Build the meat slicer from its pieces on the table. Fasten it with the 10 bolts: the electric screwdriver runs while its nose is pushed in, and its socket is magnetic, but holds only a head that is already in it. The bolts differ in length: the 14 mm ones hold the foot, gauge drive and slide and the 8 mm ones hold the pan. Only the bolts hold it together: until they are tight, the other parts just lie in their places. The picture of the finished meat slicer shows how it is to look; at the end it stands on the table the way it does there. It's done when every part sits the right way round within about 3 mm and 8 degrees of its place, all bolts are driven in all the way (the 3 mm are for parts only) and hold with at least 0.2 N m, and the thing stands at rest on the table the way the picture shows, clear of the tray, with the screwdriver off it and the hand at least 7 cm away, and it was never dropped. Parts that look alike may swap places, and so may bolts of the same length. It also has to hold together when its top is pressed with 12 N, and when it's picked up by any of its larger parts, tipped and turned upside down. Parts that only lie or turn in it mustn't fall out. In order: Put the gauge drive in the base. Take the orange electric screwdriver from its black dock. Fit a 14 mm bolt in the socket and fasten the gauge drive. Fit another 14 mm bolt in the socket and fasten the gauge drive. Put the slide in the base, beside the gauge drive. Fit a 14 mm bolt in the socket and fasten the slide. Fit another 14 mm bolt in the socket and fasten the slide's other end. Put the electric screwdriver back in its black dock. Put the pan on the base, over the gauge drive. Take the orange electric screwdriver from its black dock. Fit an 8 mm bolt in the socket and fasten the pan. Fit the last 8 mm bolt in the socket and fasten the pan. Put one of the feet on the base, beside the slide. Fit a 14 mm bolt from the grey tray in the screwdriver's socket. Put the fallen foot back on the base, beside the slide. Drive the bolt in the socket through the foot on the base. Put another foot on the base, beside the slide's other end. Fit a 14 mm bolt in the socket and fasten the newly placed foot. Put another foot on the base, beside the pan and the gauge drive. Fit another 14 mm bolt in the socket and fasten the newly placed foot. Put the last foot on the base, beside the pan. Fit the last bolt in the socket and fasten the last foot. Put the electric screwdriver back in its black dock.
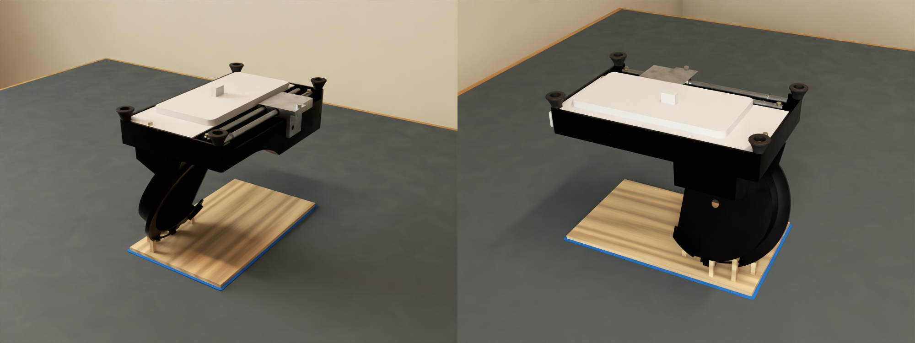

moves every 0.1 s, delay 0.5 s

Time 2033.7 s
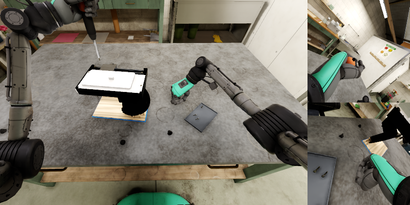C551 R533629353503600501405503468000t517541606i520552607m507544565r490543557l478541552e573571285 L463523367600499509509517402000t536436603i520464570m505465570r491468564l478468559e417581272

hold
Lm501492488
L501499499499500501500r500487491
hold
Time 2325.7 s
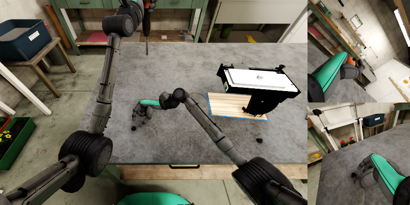C551 R482624323451569447427500568016t515525624i515568625m507543574r490540566l479539560e567595260 L509523383589492546546509412000t536437603i520464570m506465570r491468564l478468559e459583276

hold
Lm500492488l501491491
hold
hold
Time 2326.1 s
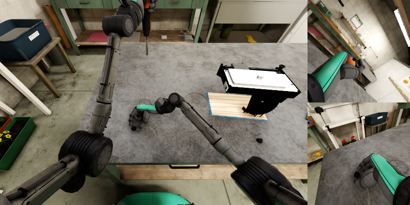C551 R479629320451569447426500567016t515525624i515568625m507543574r490540566l479539560e567595260 L509523383589492546546509412000t536437603i519464570m505465570r491468564l478468559e459583275

Li502491485
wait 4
Ll500492490
R500500499
R499500499501499500500 Lm501492488
hold
hold
R500500500
Rt500505500i500496500
hold
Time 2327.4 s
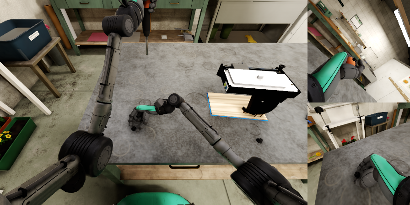C551 R479629320452569447426500567016t515525624i515568625m507543574r490540566l479539560e567596260 L509523383589492546546509412000t536437603i520464570m505465570r491468564l478468559e459583276

Rt500505500i500496500 Lm500492488
Rt500504500i500496500
Rt500503500i500496500
Rt500504500i500496500
Rt500504500i501496500
Rt500502500i501495500 Lm499492488
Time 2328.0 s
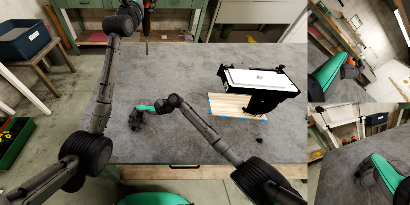C551 R479629320452570447425499567011t515528624i515566625m507543574r490540566l479539560e566595260 L509523383589492546546509412000t536437603i520464570m506465570r491468564l478468559e459583276

Rt500502499i500497499 Lr501487491
Rt500507498i500493498m500500497r500501498l500500498
Ri501494498r500500497
Rt500508498i501493498m500500497l501500497
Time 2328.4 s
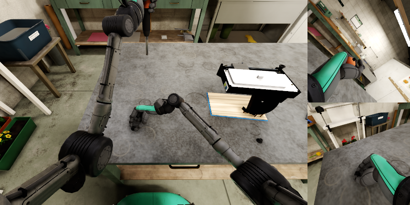C551 R479629320452570447425499567004t515533624i515561625m507543574r490540566l479539560e566595260 L509523383589492546546509412000t536437603i520464570m506465570r491468564l478468559e459583276

Rm500500497r500500497 Li501490485r500487491
Rm500500497r500500497l501501498
Rm500500497l500500498
Rt501508498m500500497r500500497l500500498
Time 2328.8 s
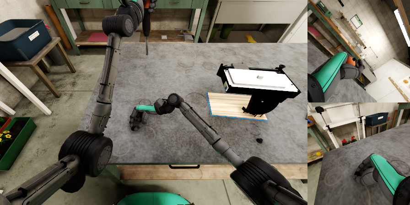C551 R479629320452570447425499567003t515533624i516560625m507543574r490540565l479539559e566595260 L509523383589492546546509412000t536437603i520464570m505465570r491468564l478468559e459583276

Rm500500497l500500498 Lm500492488l500491491
Rm500500497r499501498l500501498
Rm500501498
Rr499501499l500501499 Li502490485
Rr500502499l500501499
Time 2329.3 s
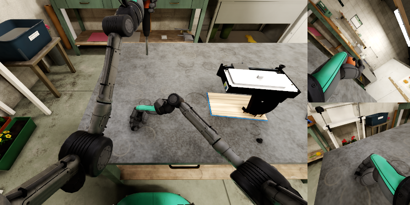C551 R479629320452570447425499567003t515534624i516559625m507543569r491540561l479540555e566595260 L509523383589492546546509412000t536437603i519464570m505465570r491468564l478468559e459583276

hold
R500499499
R500497499501500499500
R499495499505500496500
R498493500510500492500 Lm501492487r499487491
R497493500516500485500
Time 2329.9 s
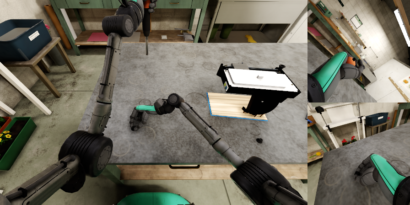C551 R479629320452570447425499567003t515534624i516559625m507545565r490542557l478541552e566595260 L509523383589492546546509412000t536437603i520464570m505465570r491468564l478468560e459583276

R496494499522500480500
R495495498526500477500 Ll500492490
R495496498527500476500 Li502490486
R495498498528500475500 Lm500492487
